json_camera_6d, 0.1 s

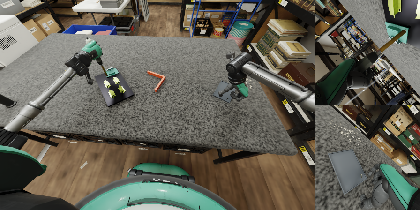R 372 -43 581, -16 53 83, 98 17 8, 39, tips 15 10 115, 15 84 117, 6 43 74, -10 41 66, -21 39 60. L -370 -312 595, -63 -60 49, -77 47 -43, 0, tips 34 -64 103, 20 -40 66, 5 -39 66, -10 -35 61, -22 -33 58. Base. Camera 508, -2 -55 -83
{"right": {"position": [0.372, -0.043, 0.581], "rotation": [0.099, -0.827, 0.553, 0.982, 0.171, 0.081], "gripper": 0.039, "thumb": [0.015, 0.010, 0.115], "index": [0.015, 0.084, 0.117], "middle": [0.006, 0.043, 0.074], "ring": [-0.010, 0.041, 0.066], "little": [-0.021, 0.039, 0.060]}, "left": {"position": [-0.370, -0.312, 0.595], "rotation": [-0.033, 0.650, 0.759, -0.772, 0.465, -0.432], "gripper": 0.000, "thumb": [0.034, -0.064, 0.103], "index": [0.020, -0.040, 0.066], "middle": [0.005, -0.039, 0.066], "ring": [-0.010, -0.035, 0.061], "little": [-0.022, -0.033, 0.058]}, "base": [0.000, 0.000, 0.000]}

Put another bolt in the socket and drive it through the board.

{"right": {"position": [0.372, -0.043, 0.581], "rotation": [0.099, -0.827, 0.553, 0.982, 0.171, 0.081], "gripper": 0.039, "thumb": [0.014, 0.010, 0.115], "index": [0.015, 0.084, 0.116], "middle": [0.006, 0.043, 0.074], "ring": [-0.010, 0.041, 0.066], "little": [-0.021, 0.039, 0.059]}, "left": {"position": [-0.371, -0.311, 0.593], "rotation": [-0.036, 0.648, 0.760, -0.772, 0.465, -0.434], "gripper": 0.000, "thumb": [0.034, -0.065, 0.102], "index": [0.021, -0.048, 0.058], "middle": [0.006, -0.047, 0.060], "ring": [-0.010, -0.042, 0.054], "little": [-0.022, -0.040, 0.047]}, "base": [0.000, 0.000, 0.000]}
